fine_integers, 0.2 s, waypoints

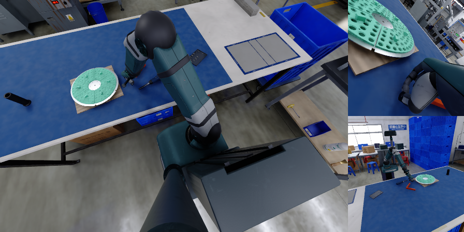R 571 276 5, 2 1 -100, 89 45 2, 0, tips 18 40 105, 19 54 107, 7 45 63. Base. Camera -7 155 676, 34 -12 -93, -33 -95 0
57128,27576,476,16449,26671,289,0,1808,4030,10493,1903,5379,10652,664,4501,6267,0,0,0

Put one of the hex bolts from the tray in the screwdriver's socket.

57113,27573,463,16454,26665,271,0,1815,4192,10421,1904,5180,10548,665,4426,6329,-1,-1,-1
